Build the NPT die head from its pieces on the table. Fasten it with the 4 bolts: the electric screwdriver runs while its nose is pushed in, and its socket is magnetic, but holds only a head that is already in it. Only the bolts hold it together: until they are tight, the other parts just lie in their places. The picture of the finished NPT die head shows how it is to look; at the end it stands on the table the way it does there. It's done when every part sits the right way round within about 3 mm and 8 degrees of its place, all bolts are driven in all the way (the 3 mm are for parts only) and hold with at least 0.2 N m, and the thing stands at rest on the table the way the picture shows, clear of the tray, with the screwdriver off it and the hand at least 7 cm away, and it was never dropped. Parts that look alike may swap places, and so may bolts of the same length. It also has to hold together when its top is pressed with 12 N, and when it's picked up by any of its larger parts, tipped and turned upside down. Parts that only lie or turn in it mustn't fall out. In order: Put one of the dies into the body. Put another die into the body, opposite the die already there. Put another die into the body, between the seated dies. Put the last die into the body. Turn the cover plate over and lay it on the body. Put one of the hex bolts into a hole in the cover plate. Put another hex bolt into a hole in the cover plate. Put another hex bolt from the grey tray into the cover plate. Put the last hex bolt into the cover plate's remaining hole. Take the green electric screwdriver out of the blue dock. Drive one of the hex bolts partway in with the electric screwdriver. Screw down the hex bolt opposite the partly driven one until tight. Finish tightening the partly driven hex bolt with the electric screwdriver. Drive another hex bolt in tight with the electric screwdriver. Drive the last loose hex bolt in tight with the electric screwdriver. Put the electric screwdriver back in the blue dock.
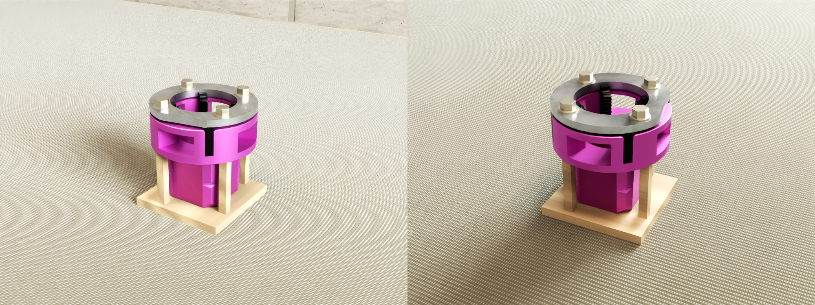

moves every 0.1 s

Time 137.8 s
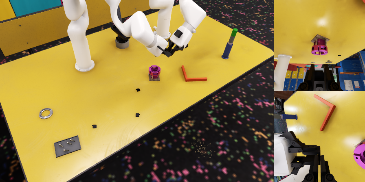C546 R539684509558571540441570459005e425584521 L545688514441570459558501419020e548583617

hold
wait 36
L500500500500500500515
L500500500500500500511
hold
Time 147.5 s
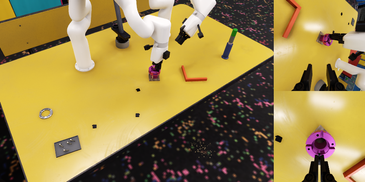C546 R528700494498600501567501574004e440588519 L561679531442571460443429458031e547584634

R500504500
R500504500
R500504500
R500505500
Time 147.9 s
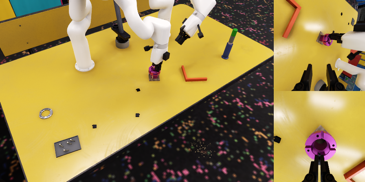C546 R528701494498600501567501574004e440589518 L561679531442571460443429458031e547584634

R500504500
R500504500
R500504500
R500503500
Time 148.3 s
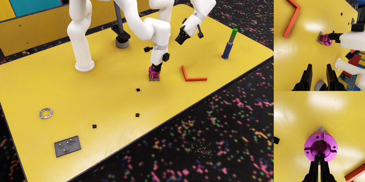C546 R528704494498600501567501574004e441589518 L561679531442571460443429458031e547584634

R500502500
hold
R500502500
R500503500
R500504500
R500500500
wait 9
R500500500500500500514
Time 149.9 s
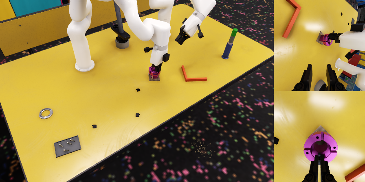C546 R528704494498600501567501574004e442589518 L561679531442571460443429458031e547584634

R500500500500500500504
hold
hold
hold
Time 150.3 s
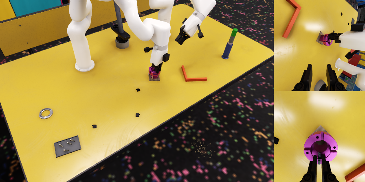C546 R528704494498600501567501574010e441589518 L561679531442571460443429458031e547584634

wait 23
R500497500
R500493500500500500521
R500485499500501500500
R499480498500503500500
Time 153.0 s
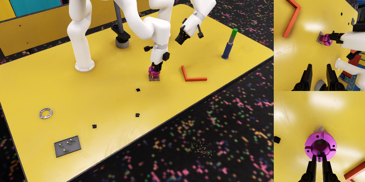C546 R528701494498600501567501574017e440589518 L561679531442571460443429458031e547584634

R496480496500510500500
R492487493500519500500
R487492489499530500500
R483493485499539500500
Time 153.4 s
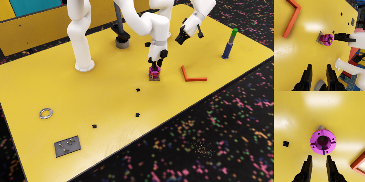C546 R525695491499600500584501554031e435587519 L561679531442571460443429458031e547584634

R481495483499544500500
R480500482500546500500
R480505482500546500500
R479508481500548500500
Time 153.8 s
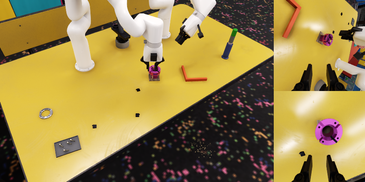C546 R518694484499600500600501494031e430585519 L561679531442571460443429458031e547584634

R479512483499547500500
R480515484499546500500
R480521482499547500500
R480527482500546499500
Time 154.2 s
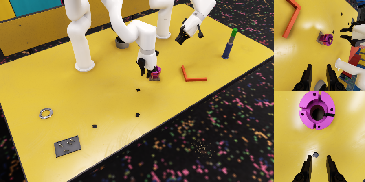C546 R510699478499600500580501440031e429585518 L561679531442571460443429458031e547584634

R482533486500539499500
R485535488500531499500
R491532493500520500500
R495526497500510500500
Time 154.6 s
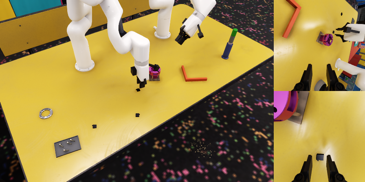C546 R503714472500600501537501407031e435587515 L561679531442571460443429458031e547584634

R500516499499503500500
R500509499
hold
hold
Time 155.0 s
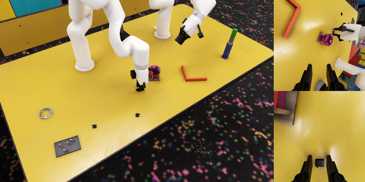C546 R503719471499600500534500406031e439589514 L561679531442571460443429458031e547584634

hold
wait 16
R500501500
R500502500
R499503500
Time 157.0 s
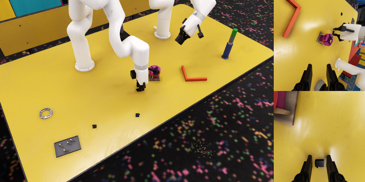C546 R503719471500600500534500406031e439589514 L561679531442571460443429458031e547584634

R500504500
R499505500
R500505501
hold
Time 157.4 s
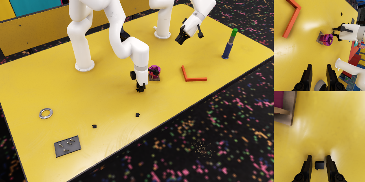C546 R503721471500600500534500406031e440589513 L561679531442571460443429458031e547584634

R500501500
hold
hold
hold
hold
hold
R500500500
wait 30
R500500500500500500469
hold
hold
hold
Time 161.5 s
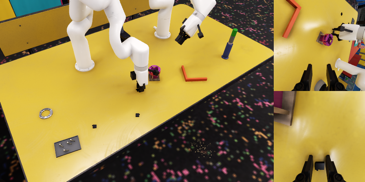C546 R503721471500600500534500406023e440589513 L561679531442571460443429458031e547584634

hold
hold
hold
hold
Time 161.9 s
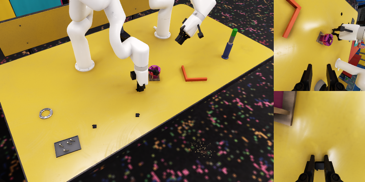C546 R503721471500600500534500406020e440589513 L561679531442571460443429458031e547584634

hold
R500498500
R500495500
R500486500
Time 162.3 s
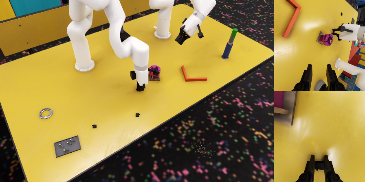C546 R503720471500600500534500406019e439589514 L561679531442571460443429458031e547584634

R500477500500501500500 L500500500500500500485
R501473501501505499500 L499500499
R500477502503511498500 L496500497
R500482503505522496500 L488500491
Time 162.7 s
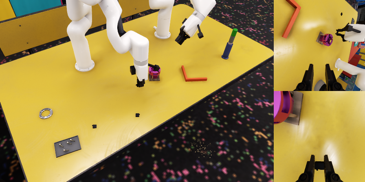C546 R503712472500600501530500405019e432586516 L561679531442571460443429458026e547584634

R500486504507533494500 L480500483
R500489506509540494500 L470501475
R501488506511543493500 L463501469
R500488507513543494500 L459501467
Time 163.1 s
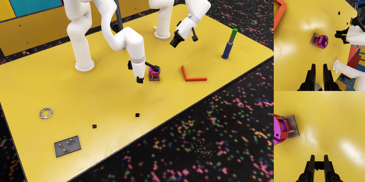C546 R503705474513599509476512404019e425584517 L550680522442571460443429458016e548583630

R500488507515543495500 L458500465
R501488507517543497500 L457500464
R501488506518543498500 L457500464
R500488507520542499500 L456500464
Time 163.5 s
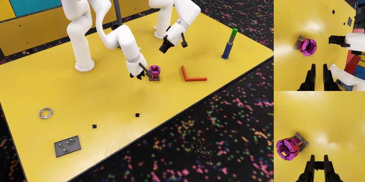C546 R503700477527594519427533440019e419583518 L532680507442571461442430458016e547583619

R500488507521540500500 L459500465
R500488506522540501500 L461501468
R501488506523539502500 L466501472
R500488506525538503500 L475500479
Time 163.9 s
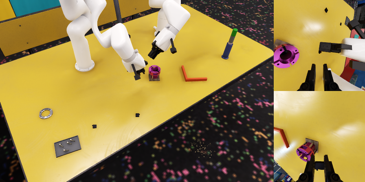C546 R503695480540587528409541501019e415583520 L517680494442571460443430458016e545584607

R500488506527537504500 L483500487
R500487506528536504500 L495500493
R500488507529535505500
R499489505526531506500
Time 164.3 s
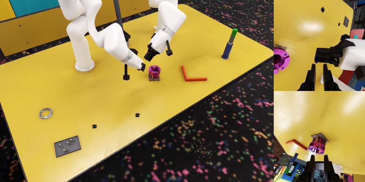C546 R503691482552577537423523559019e411583521 L513680490442571460443430458016e545585604

R500490504524525506500 L500500500
R500494503517516504500
R500497502509509502500
R500499501504504501500
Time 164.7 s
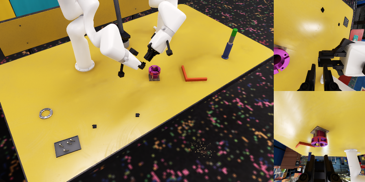C546 R503688484557571541441501581019e410583521 L513680490442571460443429458016e545585604

R500499501501501500500
R500500500
hold
hold
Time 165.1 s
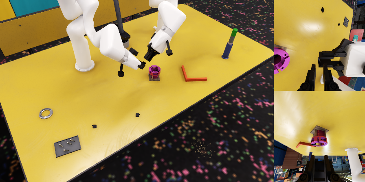C546 R503688484558571541442500581019e409583521 L513680490442571460443429458016e545585604

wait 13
L499501500500499500500
L498502499501498501500
L495505499501497501500
L495506497501497501500
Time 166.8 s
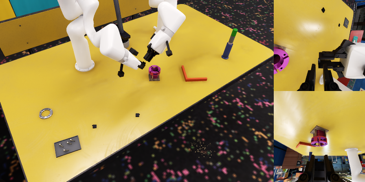C546 R503688484558571541442500581019e409583521 L512681490442571459444429457016e544585603

L493507497
L496506495
L496504497
L498503499500499500484
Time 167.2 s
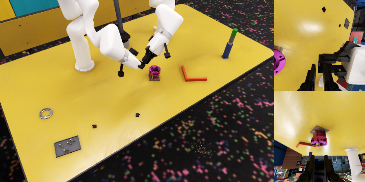C546 R503688484558571541442500581019e409583521 L510683489442571459445429455016e544586600

hold
L500501500
hold
hold
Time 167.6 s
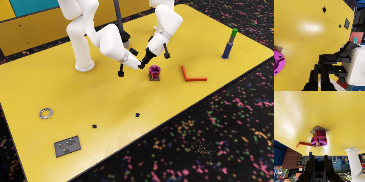C546 R503687484558571541442500581019e409583521 L510684488443571458446429455005e544586600

hold
hold
hold
hold
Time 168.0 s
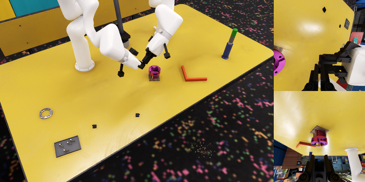C546 R503687484558571541442500581019e409583521 L510684488443571458446429455004e544586600

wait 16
R500500500500500500515
R500500500500500500511
hold
hold
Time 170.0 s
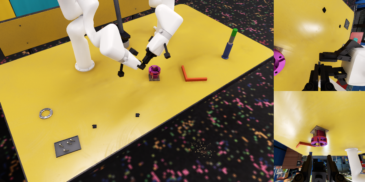C546 R503688484558571541442500581032e409583521 L510684488443571458446429455004e544586600

hold
hold
R499499499
R497498497
R492496493
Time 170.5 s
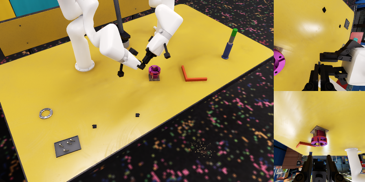C546 R503687483558571541442500581031e409583522 L510684488443571458446429455004e544586600

R486494488500500501500
R483495482500502503500 L500500501500500499500
R488501476499504507500 L502501502502500497500
R493510470499506512500 L504504506506499494500
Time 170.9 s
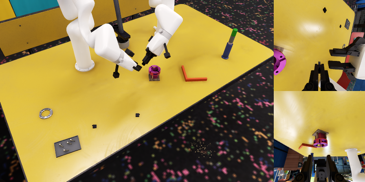C546 R497686477556573539444498583031e408583522 L510684489444572459444431454004e544586601

R497517460497509518500 L508509512513497487500
R498520456496512520500 L511512518519495480500
R500520455495512520500 L513514521522494475500
R499521456495513519500 L516516523523494473500
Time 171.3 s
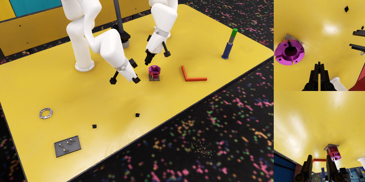C546 R496693459540587528459489591031e419584515 L514688495466591475434458437004e543585602

R500520456494513519500 L515519522521494474500
R499522451492515520500e537511482 L515521519518494476500
R500523448491516520500 L510520513512496483500
R499526449490516519500 L506516506507498490500
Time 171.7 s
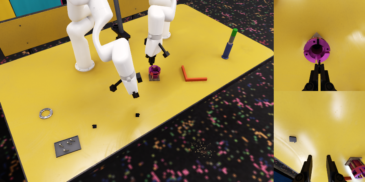C546 R496702440519597514481490598031e434588507 L519696503497600497432496427004e541587597

R499528455490514516500 L502510502
R499531465492511513500 L500505501
R501529479494507509500
R500526488496504505500
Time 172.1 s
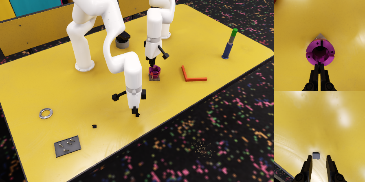C546 R495714425501600502499498600031e449597501 L520699503501600500432500426004e540588595

R501516496
R499509499
hold
R500502501
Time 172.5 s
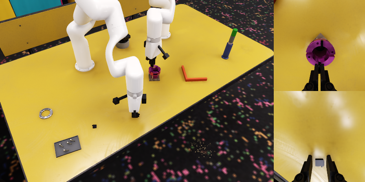C546 R496718424500600500500500600031e451599500 L520699503500600500432500426004e540588595

hold
hold
hold
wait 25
R500501500 L500500501500499500500
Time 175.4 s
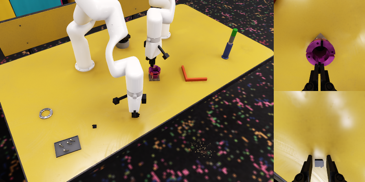C546 R496719424500600500500500600031e452599500 L520699503500600500432500426004e540588595

R500503500 L500501501500498501500
R500505500 L500502501
R500505500 L500503500
R500503499 L500504500
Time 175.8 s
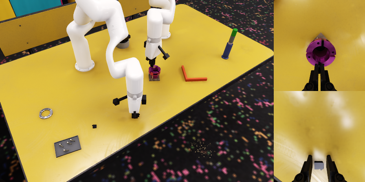C546 R496721424500600500499500600031e452600499 L520700504500600500434499425004e540588595

R500502499 L500505500
L500505500
L500505500
L500504500
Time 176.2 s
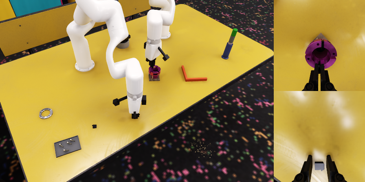C546 R496721424500600500499500600031e452600499 L520701504500600500434499425004e540588594

L500504500
L500504500
L500504500
L500504500
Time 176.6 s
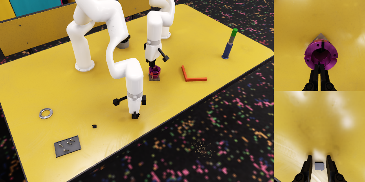C546 R496721424500600500499500600031e452600499 L520703504499600500434499425004e540588593

L500504500
hold
L500502500
hold
L500503500
L500504500
L500500500
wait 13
L500500499
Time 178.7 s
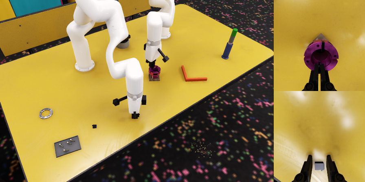C546 R496721424500600500499500600031e452600499 L520704504500600500434499425004e540589593

hold
hold
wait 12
L500500500500500500514
L500500500500500500504
